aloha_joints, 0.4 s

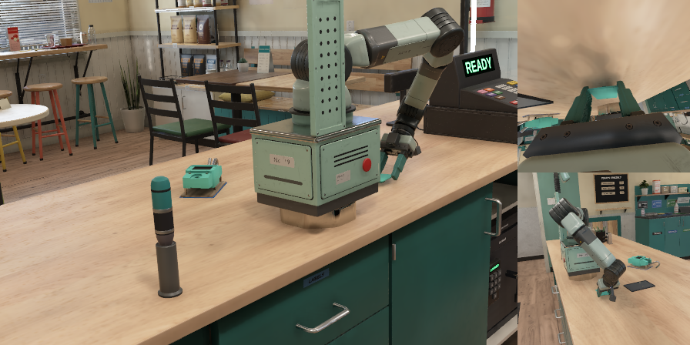R joints 113 78 40 94 -40 72 -146, 38 -366 23, -5 68 -73, -100 -7 0, 47. Camera -1038 1251 552, 68 -69 -26, -72 -69 -5
[1.971, 1.362, 0.694, 1.642, -0.705, 1.255, -2.551, 0.50]

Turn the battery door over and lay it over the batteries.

[1.979, 1.324, 0.710, 1.669, -0.687, 1.269, -2.547, 0.39]
